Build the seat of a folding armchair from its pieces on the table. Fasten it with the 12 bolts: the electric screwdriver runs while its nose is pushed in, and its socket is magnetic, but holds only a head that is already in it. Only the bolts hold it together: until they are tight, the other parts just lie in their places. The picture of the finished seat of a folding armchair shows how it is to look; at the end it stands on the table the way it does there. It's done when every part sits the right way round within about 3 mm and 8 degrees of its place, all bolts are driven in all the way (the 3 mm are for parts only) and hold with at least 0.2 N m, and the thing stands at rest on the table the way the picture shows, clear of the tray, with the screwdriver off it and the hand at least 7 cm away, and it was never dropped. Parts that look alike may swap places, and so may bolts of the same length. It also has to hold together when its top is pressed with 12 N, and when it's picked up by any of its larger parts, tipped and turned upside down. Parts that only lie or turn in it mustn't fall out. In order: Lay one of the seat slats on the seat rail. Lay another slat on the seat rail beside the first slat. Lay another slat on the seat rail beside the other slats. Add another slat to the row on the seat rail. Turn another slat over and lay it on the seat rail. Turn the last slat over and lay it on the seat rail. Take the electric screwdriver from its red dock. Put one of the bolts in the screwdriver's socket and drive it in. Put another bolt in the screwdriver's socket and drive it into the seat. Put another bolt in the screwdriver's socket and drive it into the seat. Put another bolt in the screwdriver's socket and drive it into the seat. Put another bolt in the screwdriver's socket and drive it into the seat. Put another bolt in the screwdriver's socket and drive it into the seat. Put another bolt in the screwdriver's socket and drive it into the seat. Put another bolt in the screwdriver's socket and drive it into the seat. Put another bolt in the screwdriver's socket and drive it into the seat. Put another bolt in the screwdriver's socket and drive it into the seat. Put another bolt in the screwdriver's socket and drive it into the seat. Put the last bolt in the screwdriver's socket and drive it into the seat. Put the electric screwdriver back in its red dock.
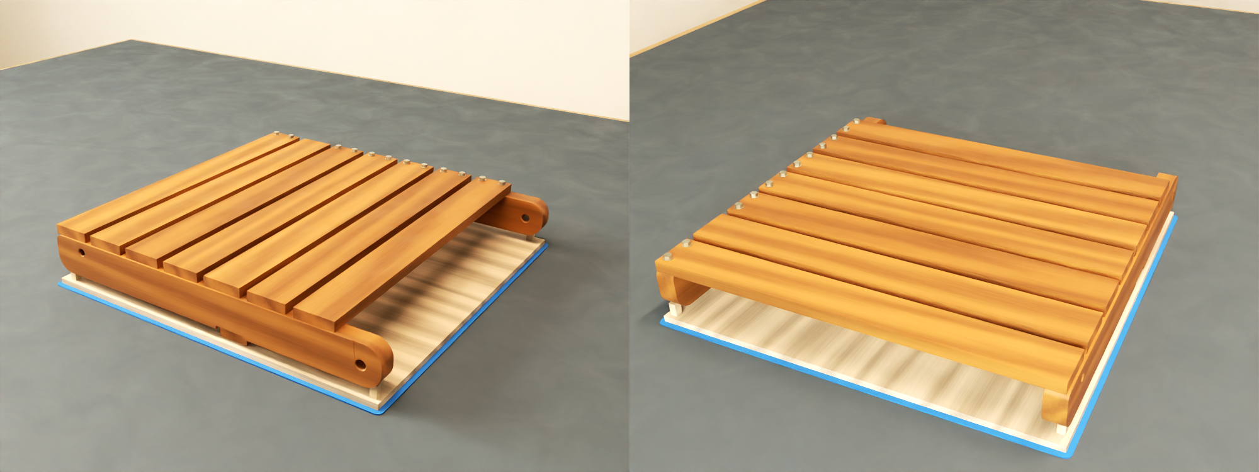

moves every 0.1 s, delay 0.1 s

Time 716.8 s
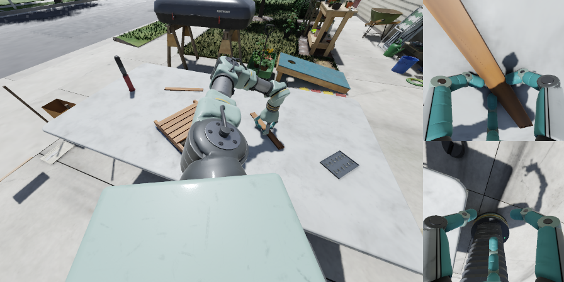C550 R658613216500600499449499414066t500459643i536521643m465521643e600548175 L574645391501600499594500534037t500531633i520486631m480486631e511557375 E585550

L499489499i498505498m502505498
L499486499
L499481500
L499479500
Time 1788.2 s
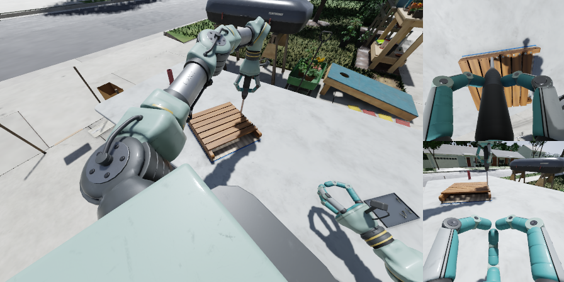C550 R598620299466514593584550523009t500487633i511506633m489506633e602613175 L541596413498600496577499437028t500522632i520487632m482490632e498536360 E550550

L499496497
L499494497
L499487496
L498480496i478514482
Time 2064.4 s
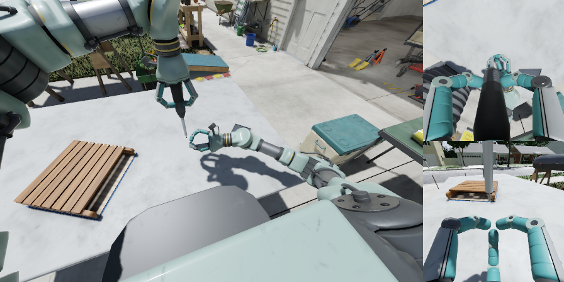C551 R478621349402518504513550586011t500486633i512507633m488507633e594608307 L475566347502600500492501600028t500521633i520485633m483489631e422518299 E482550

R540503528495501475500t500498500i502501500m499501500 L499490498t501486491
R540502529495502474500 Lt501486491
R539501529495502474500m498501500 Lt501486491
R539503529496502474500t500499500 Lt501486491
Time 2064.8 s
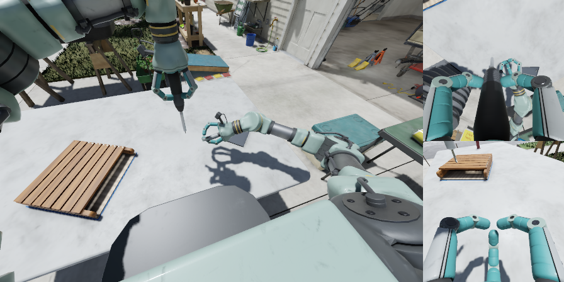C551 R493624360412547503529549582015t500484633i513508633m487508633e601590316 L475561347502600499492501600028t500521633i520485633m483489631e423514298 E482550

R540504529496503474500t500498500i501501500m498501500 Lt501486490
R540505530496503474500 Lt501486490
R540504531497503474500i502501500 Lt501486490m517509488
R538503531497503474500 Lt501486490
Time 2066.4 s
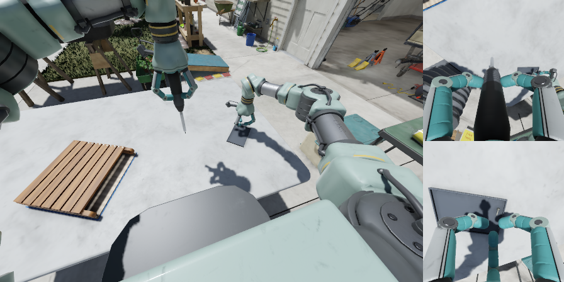C551 R543639397500600500572500570020t500482633i516509633m484509633e578564337 L475561346502600500492501600028t500521633i520485633m483489631e423514298 E482550

Lt501485490
Lt501485490
Lt501485490
Lt501485490
Lt501485490
Lt501485490
Lt501485490
Lt501485490
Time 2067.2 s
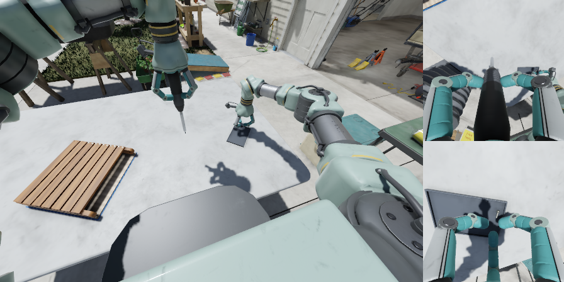C551 R542640397500600500572500570020t500482633i516509633m484509633e578565337 L475561346502600500492501600028t500521633i520485633m483489631e423514298 E482550

Lt501485490
Lt501485490
Lt501485490
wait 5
Lt501485489
Lt501485489
Lt501485490
Lt501485490
Lt501485490
Lt501485489
Lt501485489
Lt501485489
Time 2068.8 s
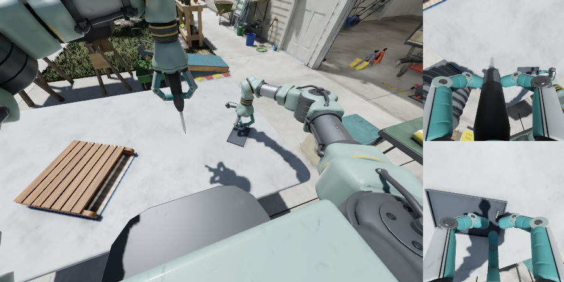C551 R542640397500600500572500570020t500482633i516509633m484509633e578565337 L475561346502600500492501600028t500521632i520485633m483489631e423514298 E482550

Lt501485490m516509489
Lt501485490
Lt501485489
Lt501485489
Lt501485489
Lt501485489
Lt501485489
Lt501485489
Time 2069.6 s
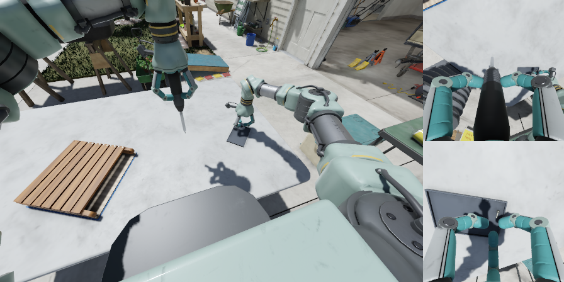C551 R542640397500600500572500570020t500482633i516509633m484509633e578565337 L475561346502600500492501600028t500521632i519485633m483490632e423514298 E482550

Lt501485489
Lt501485489
Lt501485489
Lt501485489
Lt501485489
Lt501485489
Lt501485489
Lt501485489
Lt501485489
Lt501485489
Lt501485489
Lt501485489
Lt501485489
Lt501485489
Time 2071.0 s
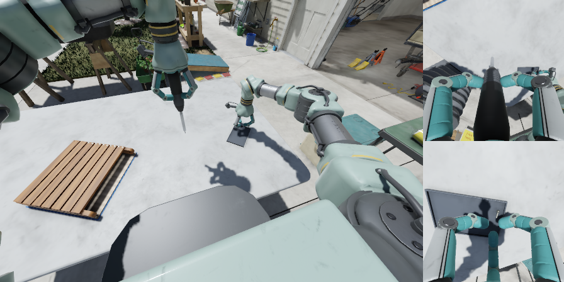C551 R542640397500600500572500570020t500482633i516509633m484509633e578565337 L475561346502600500492501600028t500521632i519485633m483490632e423514298 E482550

Lt501485489
Lt501485489
Lt501485489
Lt501485489
Lt501485489
R499499499500502500500t500501499i498499499m502499499 Lt501485489
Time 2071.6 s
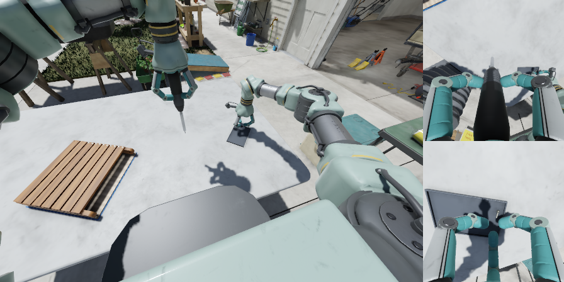C551 R542640397500600500572500570020t500482633i516509633m484509633e578565337 L475561346502600500492501600028t500521632i519485633m483490632e423514298 E482550

R497502503500506500500t500504498i495497497m505498497 Lt501485489
R495505506500510500500t500505497i494496496m506497496 Lt501485489
R493506507501512500500t500505497i494496496m506496496 Lt501485489
R494506505501512500500t500502500i497498499m503498499 Lt501485489
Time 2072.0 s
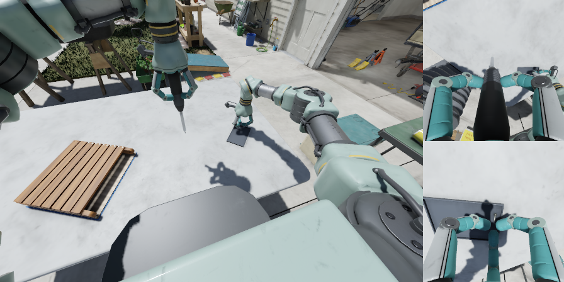C551 R541642399500600500577500563010t500486630i511506630m489507630e575566337 L475561346502600500492501600028t500521632i519485633m483490632e423514298 E482550

R495505503500509499500t500502500i497499499m503498499 Lt501485489
R497504501500505499500t500502499i497499499m503499499 Lt501485489
R498503500t500503499i497498499m503498499 Lt501485489
R499503499t500498503i504502504m497502504 Lt501485489
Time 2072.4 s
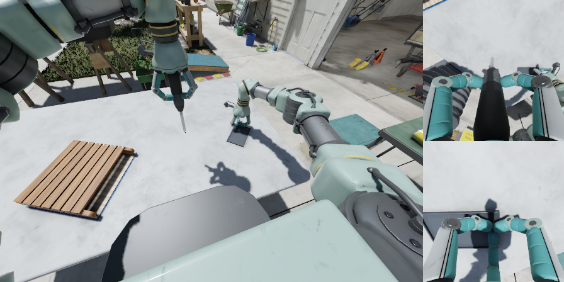C551 R540644400501600500584500555003t500489629i508504629m492504628e570568338 L475561346502600500492501600028t500521632i519485633m483490632e423514298 E482550

R500502498 Lt501485489
R499501498 Lt501485489
Rm498501501 Lt501485489m515510489
R499499498 Lt501485489
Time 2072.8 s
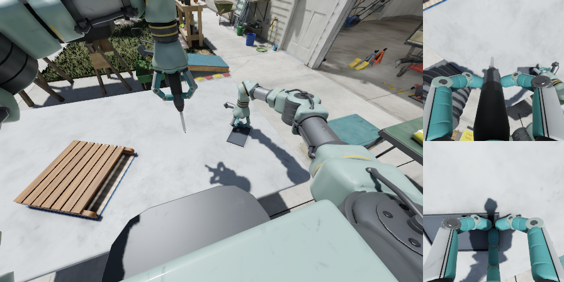C551 R540646401501600500584499555009t500487633i511506632m490506632e569569338 L475561346502600500492501600028t500521632i519485633m483490632e423514298 E482550

Lt501485489i478516481
Rt500505500i496498500m504498500 Lt501485489m516509489
Lt501484489
Rt500505500i496498500m504498500 Lt501484489
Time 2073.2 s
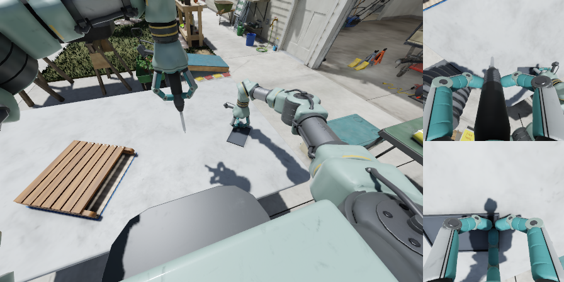C551 R540646401501600500584499555006t500489633i509505632m491505632e569569338 L475561346502600500492501600028t500521632i519485632m483490632e424514298 E482550

Rt500505499i496498500m504498500 Lt501484489i479516482
Rt500500499i500500501m504498500 Lt501484489
Rt500502498i498499498m501499499 Lt501484489
R500499497t500504497i496497496m503498497 Lt501484489
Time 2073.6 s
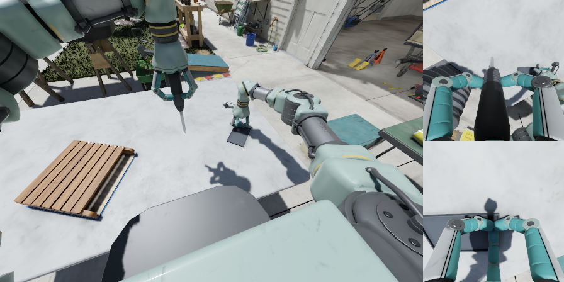C551 R540646401501600500584499555000t500492633i508504633m494504633e569569338 L475561346502600500492501600028t500521632i519485633m483490632e424514298 E482550

R498498494 Lt501485489
R497498492t500505497i495497497m504497497 Lt501485489
R496498491i494497496m505497496 Lt501484489
R497498492t500503498i496498498m503498498 Lt501484489
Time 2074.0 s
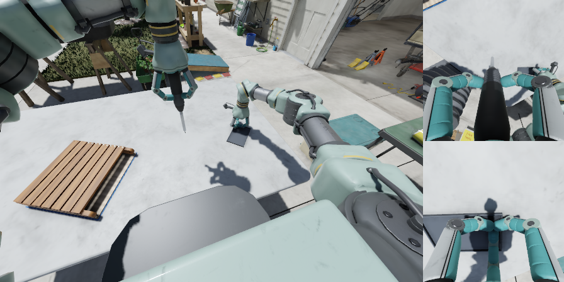C551 R539646399501600500584499555000t500493633i507504632m493504632e571569338 L475561346502600499492501600028t500521632i519485633m483490632e424514298 E482550

Rt500501500i499500500m501500500 Lt501484489
Rt500498500i501501500m499501500 Lt501484489
R499498498t500495500i503502500m497502500 Lt501484489
Lt501484489
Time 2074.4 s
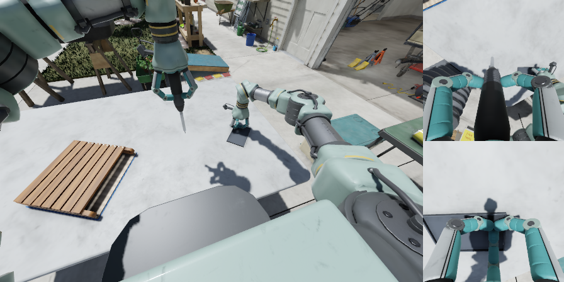C551 R539646398501600500584499555002t500491633i508505632m493505632e572569338 L475561346502600500492501600028t500521632i519485633m483490632e423514298 E482550

Ri502501500 Lt501484489
Rt500498499i503501500m497501500 Lt501484489
Ri502501500 Lt501484489
R500496498t500499500m498501501 Lt501484489
R500494497 Lt501484489
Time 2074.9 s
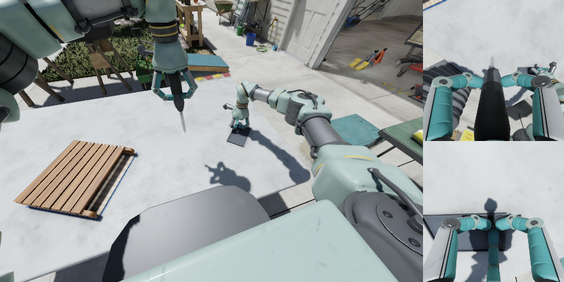C551 R539646398501600500584499555010t500487632i511506632m489506632e572569338 L475561346502600500492501600028t500521632i519485633m483490632e423514298 E482550

R501491497 Lt501484489
R503489495 Lt501484489
R506487494t500501500i499500500 Lt501484489
R508486494 Lt501484489
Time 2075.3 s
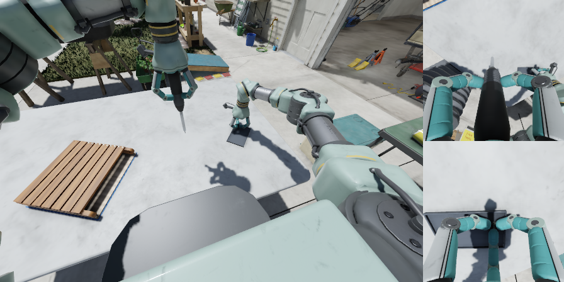C551 R539644397501600500584499555011t500486633i512507632m488507633e574567337 L475561346502600500492501600028t500521632i519485633m483490632e424514298 E482550

R507487495 Lt501484489i480516482
Lt501484489
Lt501484489
Lt501484489
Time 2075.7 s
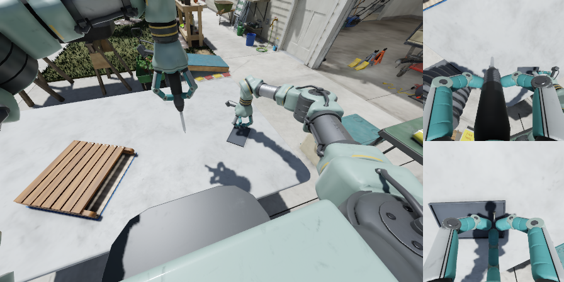C551 R541640396501600500584499555010t500487633i511507632m488507633e578565337 L475561346502600500492501600028t500521632i519485633m483490632e423514298 E482550

Lt501484489
Lt501484489
Lt501484489
Lt501484489
Lt501484489
Lt501484489
Lt501484489
Lt501484489
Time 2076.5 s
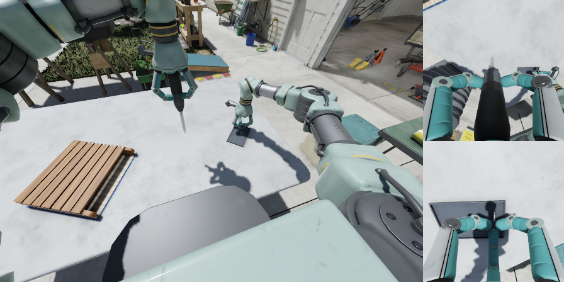C551 R542640396501600500584499555010t500487633i511507632m488507633e578565337 L475561346502600500492501600028t500521632i519485633m483490632e423514298 E482550

Lt501484489m515509489
Lt501484489
Lt501484489
Lt501484489i479517482
Lt501484489
hold
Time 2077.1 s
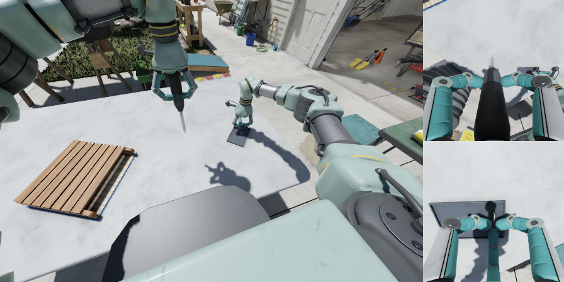C551 R542640396501600500584499555010t500487633i511507632m488507633e577565337 L475561346502600500492501600028t500521632i519485633m483490632e423514298 E482550

hold
hold
Li480517482
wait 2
Lt501484488
Lt501484488
Lt501484488
Lt501484489
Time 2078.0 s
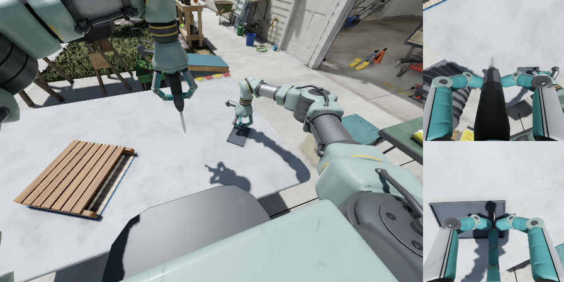C551 R542640396501600500584499555010t500487633i511507632m488507633e577565337 L475561346502600500492501600028t500521632i519485633m483490632e423514298 E482550

Lt501484488
Lt501484488
Lt501484488
Lt501484488
Lt501484488
Lt501484488
Lt501484488
Lt501484489
Lt501484489
Lt501484488
Lt501484488
Lt501484488
Lt501484489
Lt501484489
Lt501484488
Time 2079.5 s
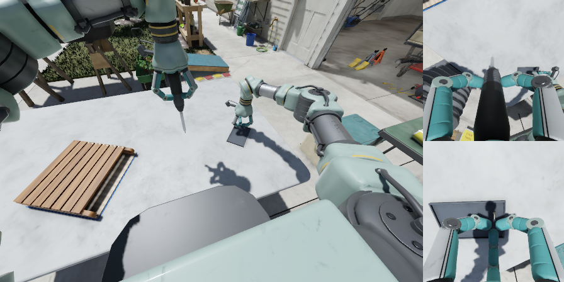C551 R542640396501600500584499555010t500487633i511507632m488507633e577565337 L475561346502600500492501600028t500521632i519485633m483490632e423514298 E482550

Lt501484488
Lt501484488
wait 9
Lt501484488
R500500498 Lt501484488
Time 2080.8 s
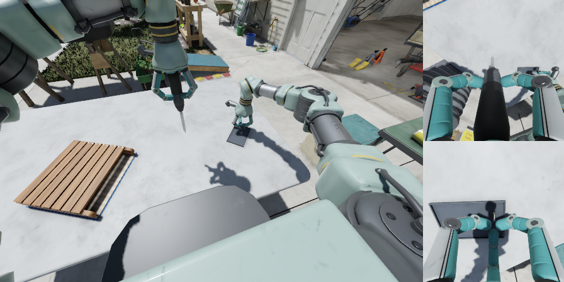C551 R542640396501600500584499555010t500487633i511507632m488507633e577565337 L475561346502600500492501600028t500521632i519485633m483490632e423514298 E482550

R501504499500499500500
R501508499500498500500
R501510499500497501500
R500509499
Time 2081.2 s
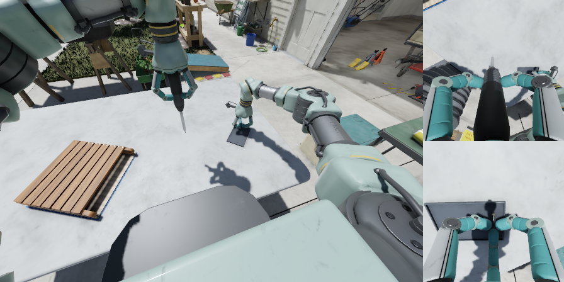C551 R542642396500600500583500556010t500487633i511507632m488507633e577566337 L475561346502600500492501600028t500521632i519485633m483490632e423514298 E482550

R500508498501498500500
R499506498 Lt501484488
R500504497 Lt501484488
R500502498 Lt501484488
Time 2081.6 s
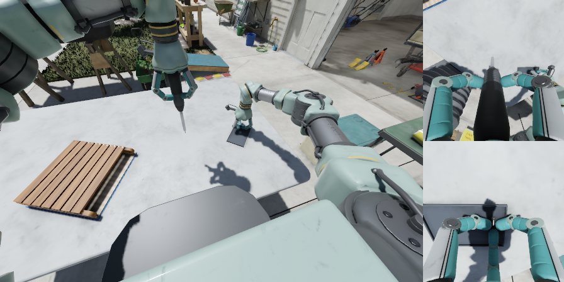C551 R542646396500600501581500558010t500487633i511507632m488507633e577568336 L475561346502600500492501600028t500521632i519485633m483490632e423514298 E482550

R500501498 Lt501484488
R500501499t500505500i496497500m505497500 Lt501484488m515509490
R501502498 Lt501484488
R501502498t500505500i497498501m505497500 Lt501484488
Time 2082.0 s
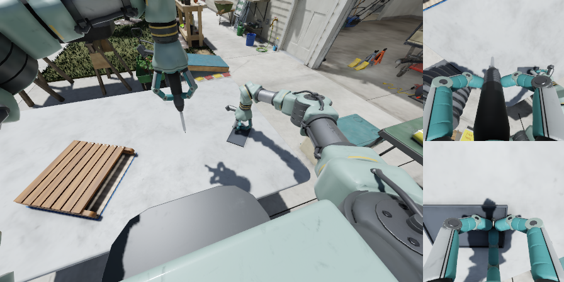C551 R542647397500600501581499558005t500490633i509505632m490506633e576569336 L475561346502600500492501600028t500521632i519485633m483490632e423514298 E482550

Rm505497500 Lt501484488
Rt500501499i498499499m502499498 Lt501484488
Rt500503497i496498497m504498496 Lt501484488
R501500498 Lt501484488
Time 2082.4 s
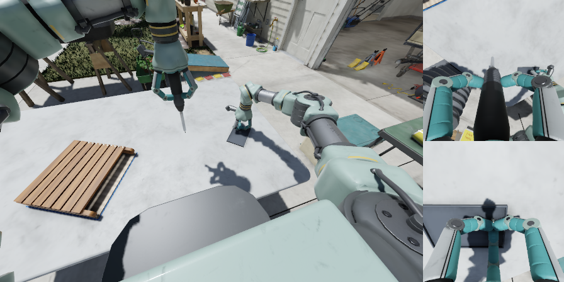C550 R542647397500600501581499558000t500492633i508504632m494504633e577569337 L475561346502600500492501600028t500521632i519485633m483490632e424514298 E482550

R501497498t500504498i495498497m504497497 Lt501484488i480518482
R500495498 Lt501484488
R499492498 Lt501484488
R498489498t500503498 Lt501483488i480517482
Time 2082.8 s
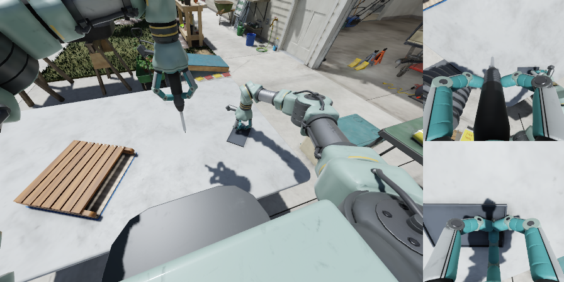C551 R543646397500600501581499558000t500493632i507504632m494504632e577568336 L475561346502600499492501600028t500521632i519485633m483490632e424514298 E482550

R499487499 Lt501483488
R500485499 Lt501483488
R500484499 Lt501483488
R500487498 Lt501483488
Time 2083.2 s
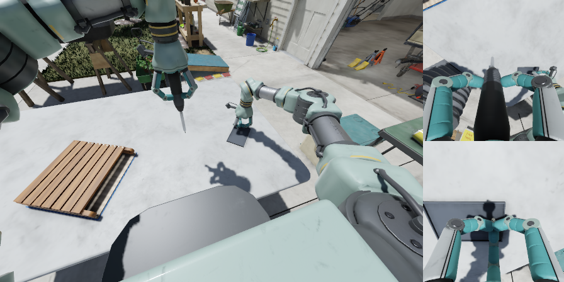C551 R542643397500600501581499558000t500493632i507504632m494504633e577566337 L475561346502600500492501600028t500521632i519485633m483490632e423514298 E482550

R499492498 Lt501483488
Lt501483488
Lt501483488
Lt501483488
Lt501483488
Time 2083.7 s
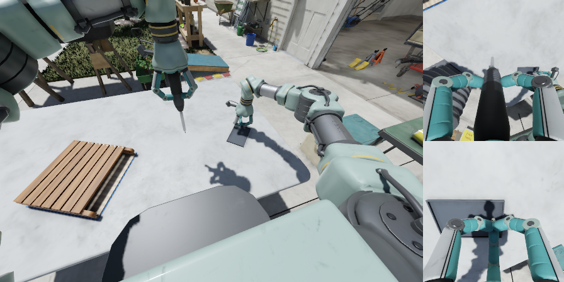C551 R542640397500600501581499558000t500493632i507504632m494504633e578564337 L475561346502600500492501600028t500521632i519485633m483490632e423514298 E482550

Lt501483488
Lt501483488
Lt501483488
Lt501483488
Lt501483488m514509490
Lt501483488
Lt501483488
Rt500503499 Lt501483488
Lt501483488
Lt501483488i480518482
Ri494497496 Lt501483488
